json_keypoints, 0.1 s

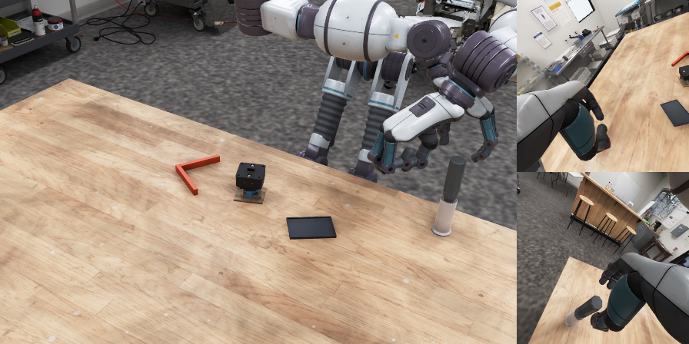R 543 480 1009, 3 3 -100, 26 96 3, 66, tips 21 14 153, 34 101 154, 9 101 154. L 828 426 1074, 0 0 -100, -77 64 0, 1, tips 24 -42 133, 27 -74 135, 9 -54 93. Base. Camera 1772 676 1699, -71 -42 -56, -52 85 3
{"right": {"points": [539.5, 476.9, 1129.2, 531.3, 438.2, 1007.9, 553.8, 521.6, 1010.6], "thumb": [21.2, 14.4, 153.1], "index": [33.8, 100.9, 154.2], "middle": [9.1, 101.5, 154.4]}, "left": {"points": [828.0, 426.3, 1194.2, 820.1, 432.6, 1074.2, 836.6, 418.9, 1074.2], "thumb": [24.3, -42.1, 133.4], "index": [26.9, -74.1, 135.2], "middle": [8.9, -53.9, 93.0]}, "base": [0.0, 0.0, 0.000]}

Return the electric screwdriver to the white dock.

{"right": {"points": [541.0, 476.7, 1134.2, 532.7, 438.0, 1013.0, 555.1, 521.1, 1015.5], "thumb": [21.4, 14.3, 152.9], "index": [33.8, 101.0, 154.1], "middle": [9.1, 101.5, 154.3]}, "left": {"points": [828.4, 426.4, 1194.1, 820.6, 432.7, 1074.1, 836.9, 419.0, 1074.2], "thumb": [24.4, -42.2, 133.8], "middle": [8.9, -53.9, 93.2]}, "base": [0.1, 0.0, 0.000]}
